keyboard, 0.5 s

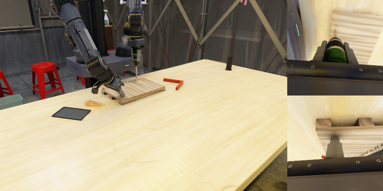R -113 434 1025, 43 79 44, -71 0 70, 0. L -46 309 1277, 0 100 0, 64 0 -77, 38. Base. Camera 477, 0 40 92, 100 0 0

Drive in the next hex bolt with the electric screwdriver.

R> a1 L> f1 s1 x10
